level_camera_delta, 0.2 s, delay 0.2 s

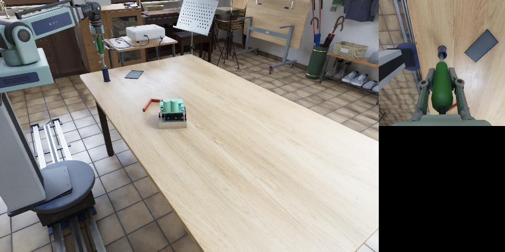R -570 435 1581, 0 100 0, 84 0 54, 30. Base. Camera 1428, 0 55 84, 100 -1 0

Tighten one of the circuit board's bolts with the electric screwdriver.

R529414469500500500470
